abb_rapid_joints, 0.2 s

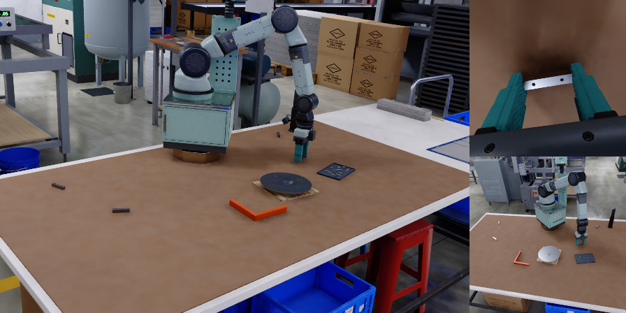R joints -103 57 -11 108 33 17 -1, -34 414 23, 0 0 -100, -92 39 0, 52. Camera 1976 261 739, -94 -5 -35, -8 99 7
MoveAbsJ [-103.2,57.4,-10.9,108.4,32.7,17.0,-1.1], vmax, fine, tool0;
g_MoveTo 51.6;

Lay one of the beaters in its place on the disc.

MoveAbsJ [-103.2,54.3,-12.5,109.7,32.1,19.1,-0.3], vmax, fine, tool0;
g_MoveTo 41.6;
